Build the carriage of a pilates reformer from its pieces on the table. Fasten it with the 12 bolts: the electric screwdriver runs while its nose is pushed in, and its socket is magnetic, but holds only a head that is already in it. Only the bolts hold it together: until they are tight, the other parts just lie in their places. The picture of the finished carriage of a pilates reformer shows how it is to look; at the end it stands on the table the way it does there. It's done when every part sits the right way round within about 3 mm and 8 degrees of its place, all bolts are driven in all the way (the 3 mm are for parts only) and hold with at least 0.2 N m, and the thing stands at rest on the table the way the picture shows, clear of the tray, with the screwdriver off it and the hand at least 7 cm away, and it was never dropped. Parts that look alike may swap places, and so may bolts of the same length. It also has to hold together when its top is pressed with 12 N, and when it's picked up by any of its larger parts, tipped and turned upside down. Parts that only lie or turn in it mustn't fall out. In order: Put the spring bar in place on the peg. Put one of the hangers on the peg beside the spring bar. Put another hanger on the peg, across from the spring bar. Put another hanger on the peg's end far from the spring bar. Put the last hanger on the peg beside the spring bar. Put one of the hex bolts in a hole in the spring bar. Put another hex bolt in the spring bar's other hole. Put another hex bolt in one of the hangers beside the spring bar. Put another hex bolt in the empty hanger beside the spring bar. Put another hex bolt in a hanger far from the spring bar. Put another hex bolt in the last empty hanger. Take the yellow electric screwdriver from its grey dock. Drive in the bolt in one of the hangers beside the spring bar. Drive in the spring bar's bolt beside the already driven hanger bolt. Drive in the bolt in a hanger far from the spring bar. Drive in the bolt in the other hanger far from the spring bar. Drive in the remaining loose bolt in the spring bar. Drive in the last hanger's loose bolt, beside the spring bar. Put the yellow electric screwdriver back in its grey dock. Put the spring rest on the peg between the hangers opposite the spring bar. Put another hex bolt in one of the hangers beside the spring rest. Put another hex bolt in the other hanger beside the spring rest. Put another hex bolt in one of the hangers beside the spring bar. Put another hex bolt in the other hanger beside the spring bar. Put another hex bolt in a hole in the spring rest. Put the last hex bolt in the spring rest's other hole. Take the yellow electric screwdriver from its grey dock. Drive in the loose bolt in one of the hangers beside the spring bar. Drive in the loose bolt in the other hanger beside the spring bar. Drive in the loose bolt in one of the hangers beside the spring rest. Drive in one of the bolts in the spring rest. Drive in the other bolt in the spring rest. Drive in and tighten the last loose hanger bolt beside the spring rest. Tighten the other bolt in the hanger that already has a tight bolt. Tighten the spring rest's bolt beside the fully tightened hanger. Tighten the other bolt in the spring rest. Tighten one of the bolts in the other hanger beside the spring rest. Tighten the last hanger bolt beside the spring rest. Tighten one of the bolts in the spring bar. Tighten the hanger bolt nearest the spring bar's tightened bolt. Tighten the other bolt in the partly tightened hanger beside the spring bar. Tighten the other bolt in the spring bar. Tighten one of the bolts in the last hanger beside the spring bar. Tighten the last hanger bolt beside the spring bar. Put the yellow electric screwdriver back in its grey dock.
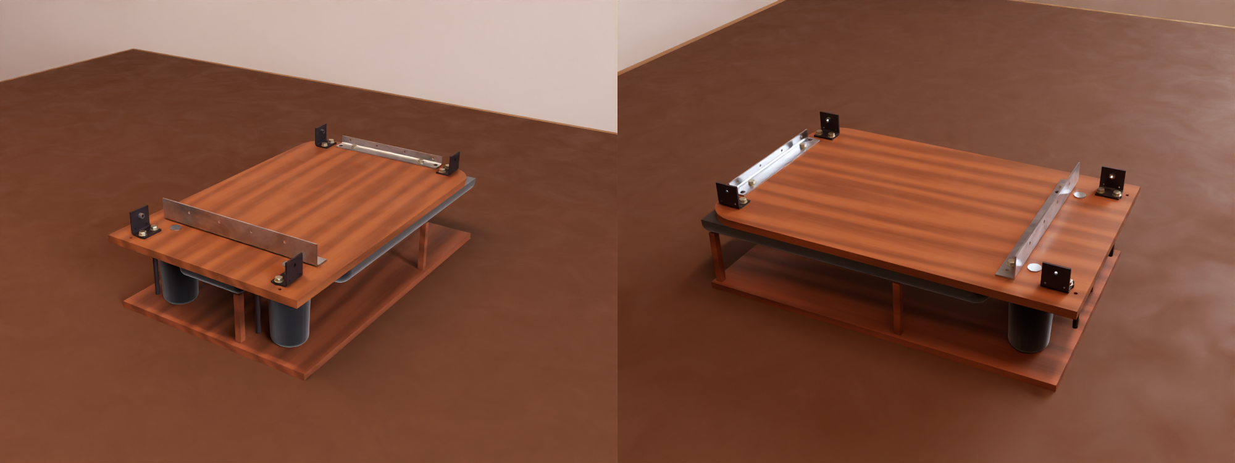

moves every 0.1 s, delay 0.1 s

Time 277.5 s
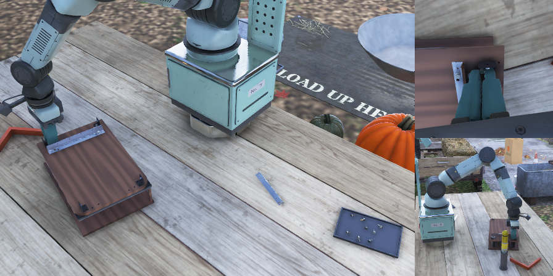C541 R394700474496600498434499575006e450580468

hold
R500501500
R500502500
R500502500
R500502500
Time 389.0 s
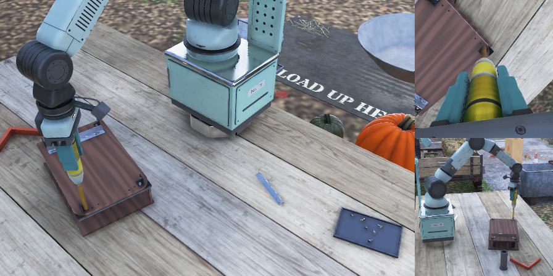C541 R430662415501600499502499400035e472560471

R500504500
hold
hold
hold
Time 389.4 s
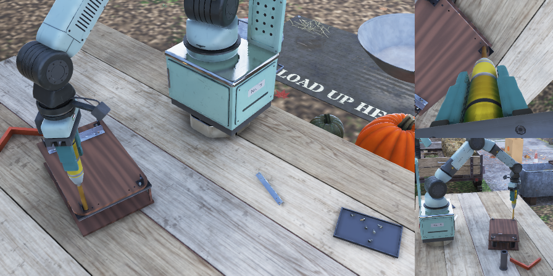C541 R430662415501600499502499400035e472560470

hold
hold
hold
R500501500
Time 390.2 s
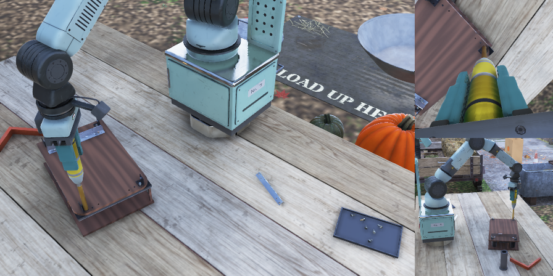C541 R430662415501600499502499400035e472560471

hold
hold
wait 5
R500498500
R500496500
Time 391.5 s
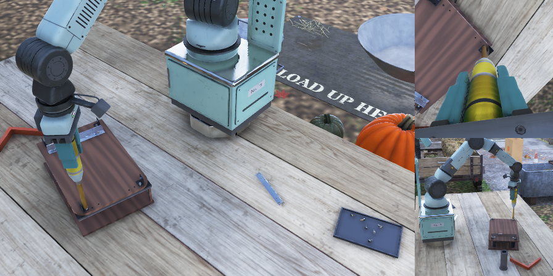C541 R430660415501600499502499400035e473559471

R526492515
R534494520
R539497523
R540499524
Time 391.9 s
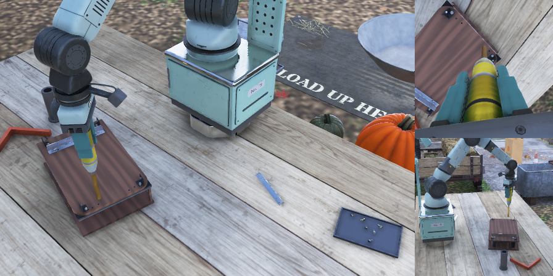C541 R439657420501600500502500400035e479553476

R537501522
R532504519
R522505514
R512505508
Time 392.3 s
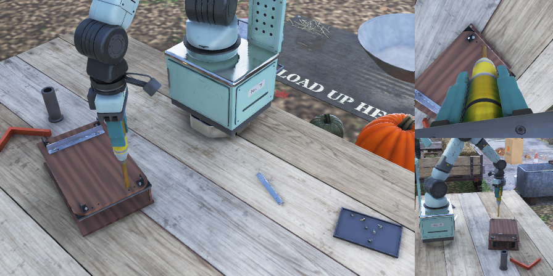C541 R454658429501600500502500400035e487546483

R503503502
hold
R500499500
hold
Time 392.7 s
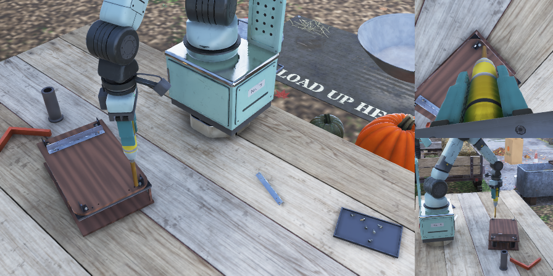C541 R457660431501600500502500400035e488546483

R500499500
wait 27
R502499503
R504500505
R504500506
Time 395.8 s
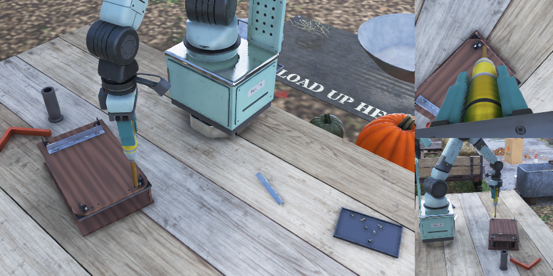C541 R458660432501600500502500400035e488545484

R504500506
hold
hold
hold
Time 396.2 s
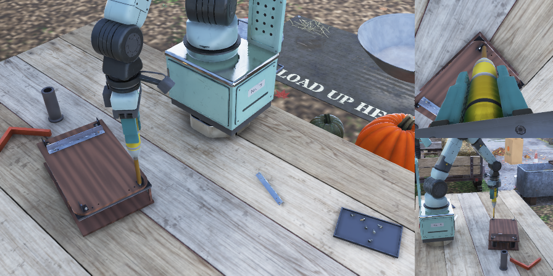C541 R459660434501600500502500400035e489544485

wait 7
R500500500
R500501500
R500501500
hold
hold
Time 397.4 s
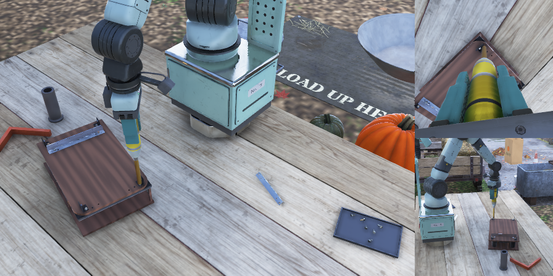C541 R459661434501600500502500400035e488545485

hold
R500500501
R500502501
R500504501
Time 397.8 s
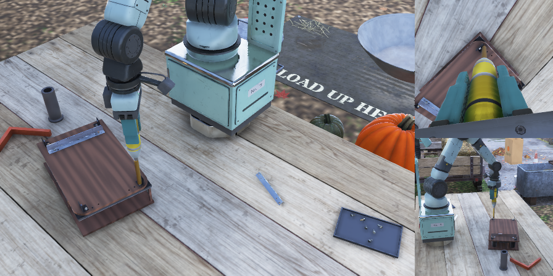C541 R459661434501600500502500400035e488545485

R500505501
R500505501
R500505501
hold
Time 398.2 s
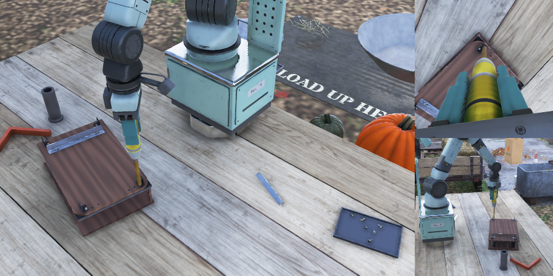C541 R459662434501600499502499400035e488545485

R501504501
hold
R501504502
R500504502
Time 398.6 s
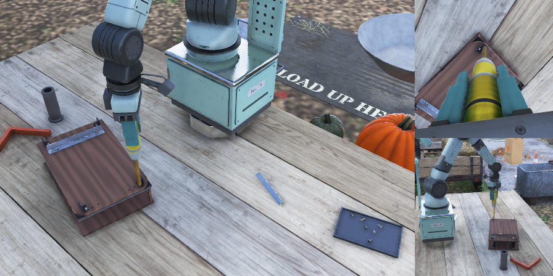C541 R459662434501600499502499400035e488545484

hold
R500504501
hold
hold
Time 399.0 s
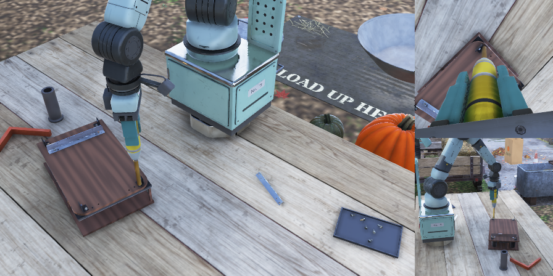C541 R459662434501600499502499400035e488545484

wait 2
R501503502
R501501502
R500500501
R500501501
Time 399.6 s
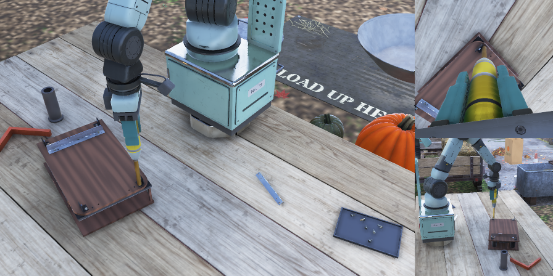C541 R459662434501600499502499400035e488545485

hold
hold
hold
hold
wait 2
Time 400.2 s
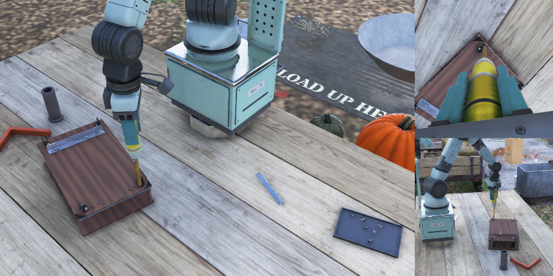C541 R459662434501600499502499400035e488545485

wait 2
R500501501
R500499501
R500498501
R500497501
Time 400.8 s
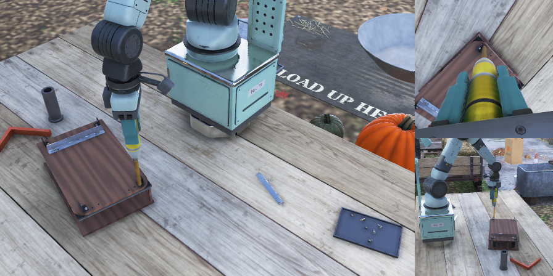C541 R459661434501600499502499400035e488545485

R499495499
R497495496
R495496493
R496498494
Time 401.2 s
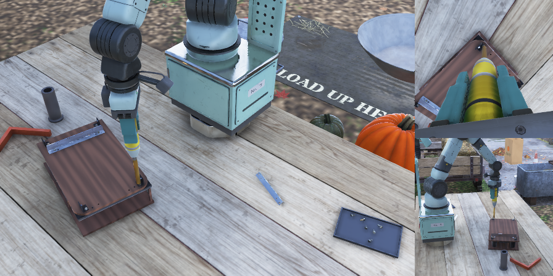C541 R458660433501600500502500400035e488545485

R498500495
hold
hold
hold
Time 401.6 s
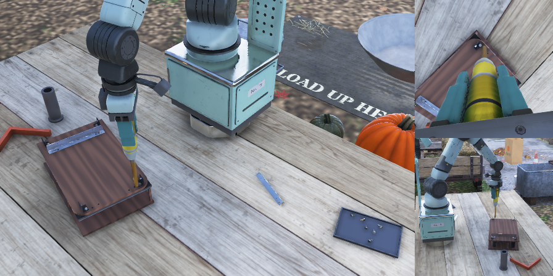C541 R458660431501600500502500400035e488546483

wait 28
R500499501
R502499503
R503499505
R504499505
R503500505
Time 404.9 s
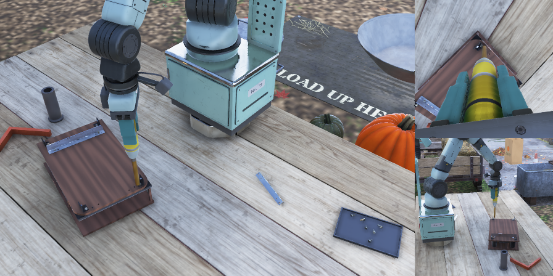C541 R458660433501600500502500400035e488545484

hold
hold
hold
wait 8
R501499500500500501500
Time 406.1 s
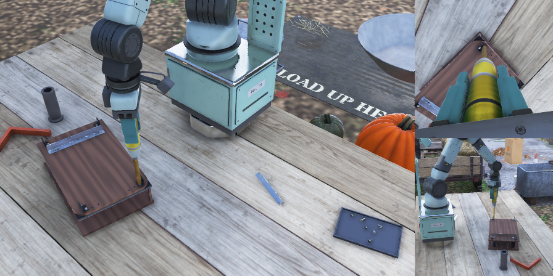C541 R459660434501600500502500400035e488545485

hold
R501499500
hold
hold
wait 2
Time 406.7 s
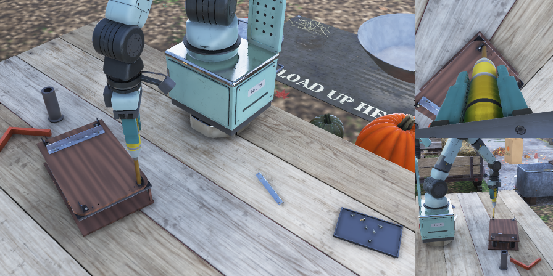C541 R459660434500600500502500400035e489545485

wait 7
R500501500
R500502500
hold
R500499500500497500500
R500499501500490500500
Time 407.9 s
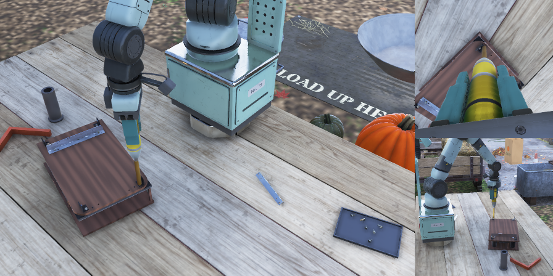C541 R459661434501600500502500400035e489545484

R500499501500483500500
R500499501500480500500
R500499501500479500500
R499499501500479500500
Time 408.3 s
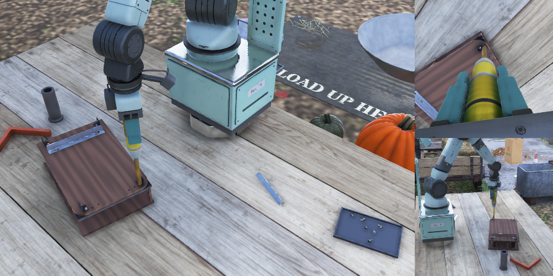C541 R459661434501600500525500403035e487545485

R499499501500480500500
R500499501500480500500
R500500501500480501500
R500500501500480500500
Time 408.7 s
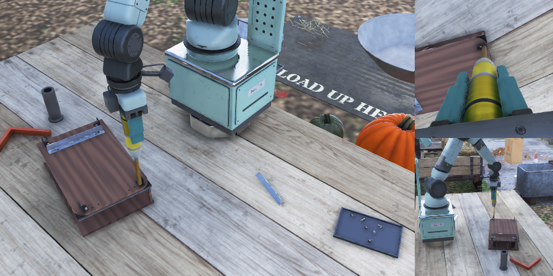C541 R459661434501600500552499415035e485544486

R499500502501480500500
R499499502501480500500
R499500501501480500500
R499500501501480500500
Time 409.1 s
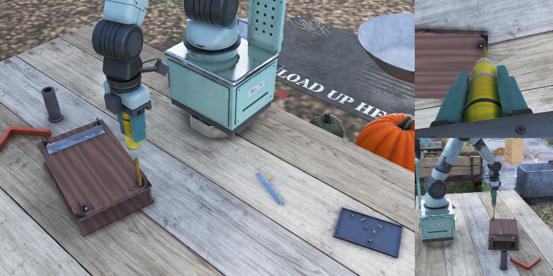C541 R459661435501600500575499433035e484544488

R499500501500480500500
R499500502500480500500
R500500501501483500500
R500500500501490500500
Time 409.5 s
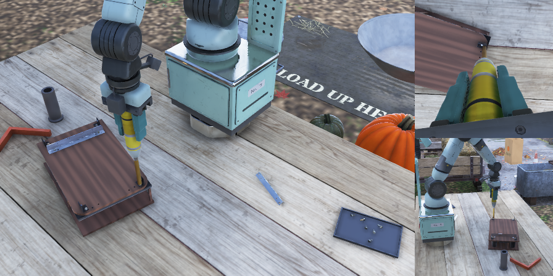C541 R459661435501600500590499457035e482544489

hold
hold
hold
hold
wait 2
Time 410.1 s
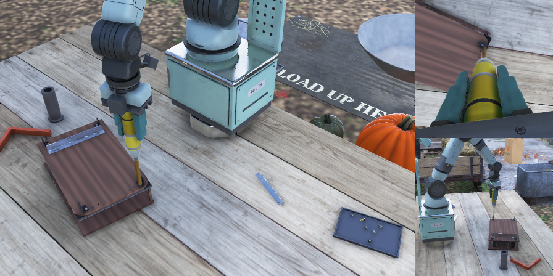C541 R459661435501600500592499462035e481544489

hold
R500500501500502500500
R500500501500510500500
R501500501501517500500
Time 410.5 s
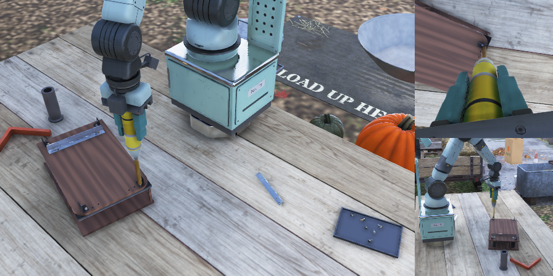C541 R459661435501600500592499460035e481544489

R501500500501520500500
R501500501501520500500
R501500501501520500500
R501500501501518500500
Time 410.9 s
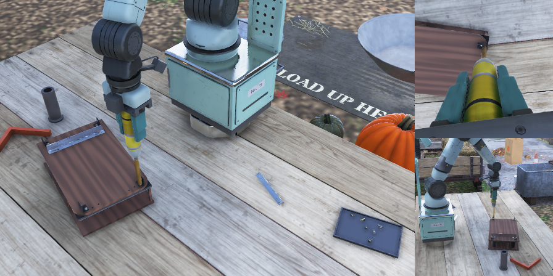C541 R459661435501600499577499436035e483544488

R500500500501510500500
R500500500501504500500
hold
hold
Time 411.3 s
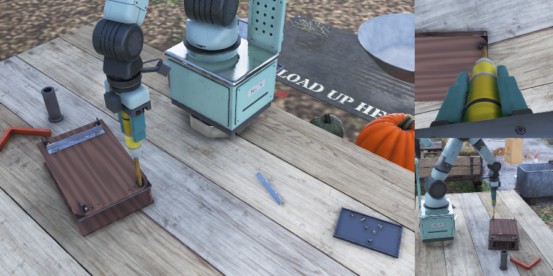C541 R459661435501600500568499426035e484544488

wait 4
R500501501
R500502500
R500503500
R500505499
R500506500
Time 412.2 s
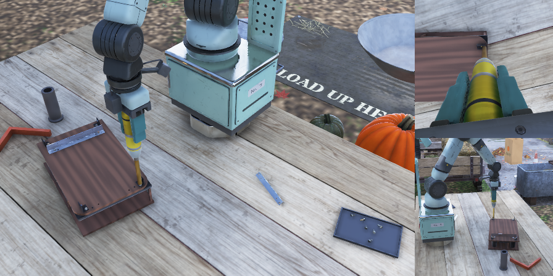C541 R459661435501600499568499426035e484544487

hold
R500504502
hold
hold
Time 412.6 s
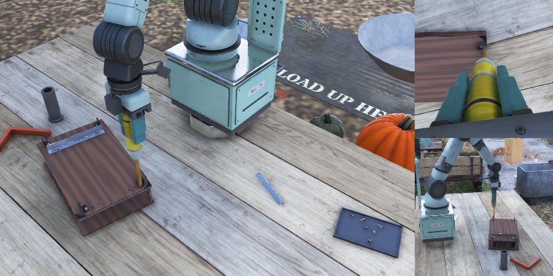C541 R459662435501600499568499426035e484545487

hold
hold
R499504502
hold
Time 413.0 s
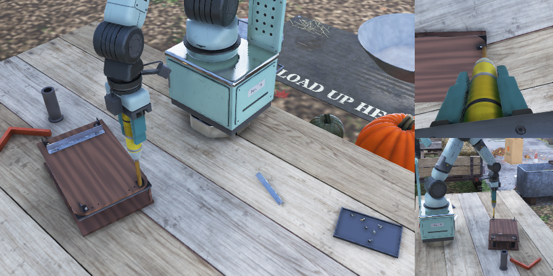C541 R459662435501600499568499426035e484545487

R499504501
hold
R500504501
hold
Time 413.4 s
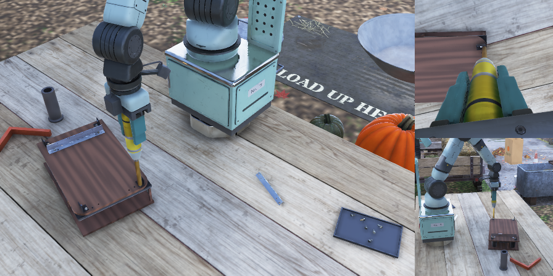C541 R459662435501600499568499426035e483545487

R500503502
R500501502
R500500502
R500500501
hold
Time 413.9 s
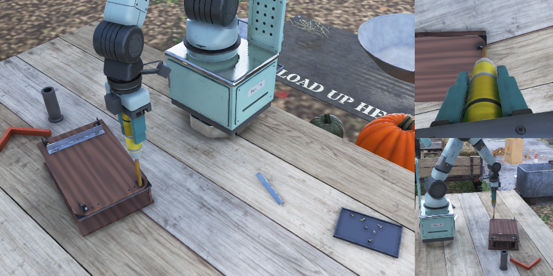C541 R459662435501600499568499426035e484544487

hold
hold
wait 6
R499500502
R499497502
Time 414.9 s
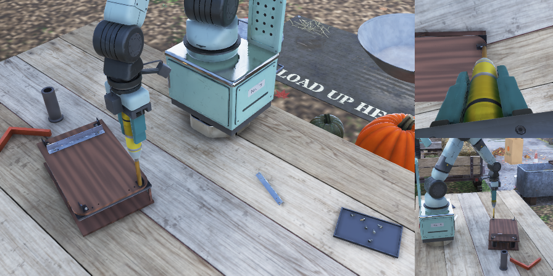C541 R459662435501600499568499426035e484544487

R499496501
R499495499502500500500
R497495495
R495496493
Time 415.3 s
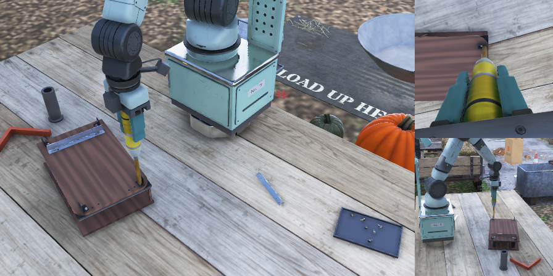C541 R459660435501600501568500426035e484544487

R496498493
R498500495
hold
R499499499
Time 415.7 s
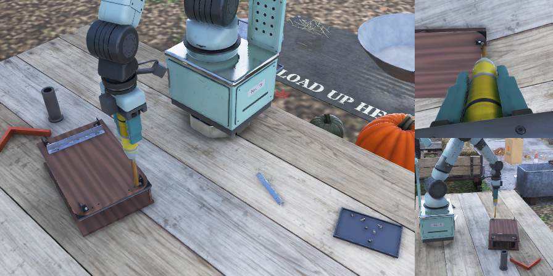C541 R458660432501600501568500426035e483545486

hold
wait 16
R501499501
R503500504
R505500506500500501500
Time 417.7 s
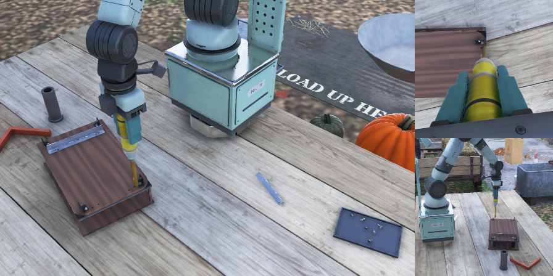C541 R457660432501600501568500426035e483545486

R505500506
R504500504
hold
R501499501
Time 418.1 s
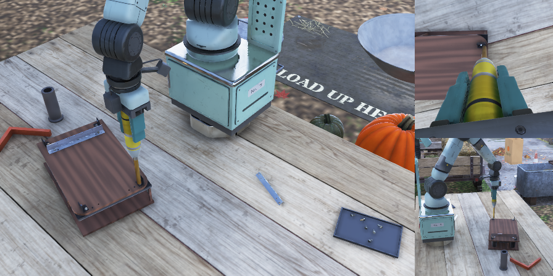C541 R459660434500600501568501426035e484544487

hold
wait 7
R500500500
R500501500
R500502500
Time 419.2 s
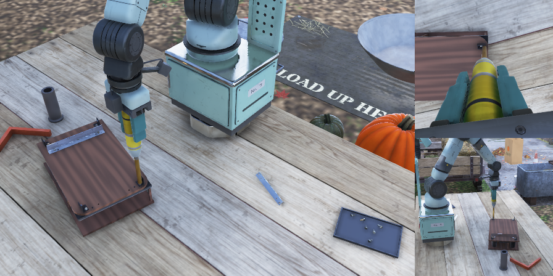C541 R459661435500600501568501426035e485544487

hold
R500501500
R499503500500500499500
R498505500
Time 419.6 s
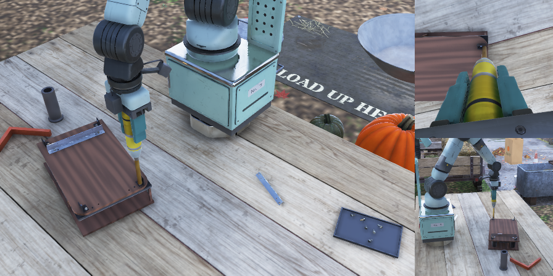C541 R459661435500600501568500426035e484544487

R499506501
R499505502
R499504502
hold
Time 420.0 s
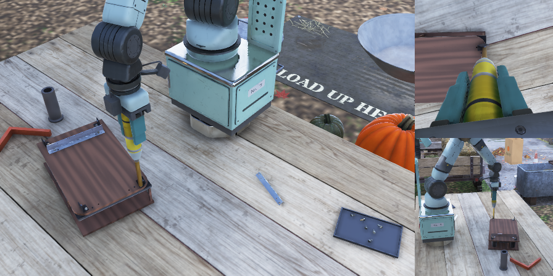C541 R459662434502600499568498426035e483545487

hold
hold
R499504503
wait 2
R499503502
